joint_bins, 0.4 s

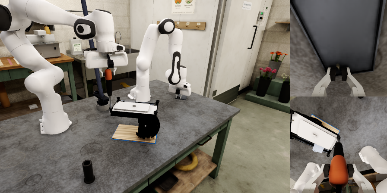R joints 44 -32 -8 140 -5 71 -121, 381 -140 402, 3 0 -100, -34 -94 -1, 34. L joints -52 18 0 164 5 -2 -129, 257 625 16, 0 0 -100, 95 30 0, 12. Camera 1133 -550 649, -69 60 -41, 65 76 2

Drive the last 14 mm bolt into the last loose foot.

128 128 128 128 128 128 128 0 128 128 128 128 128 128 128 0
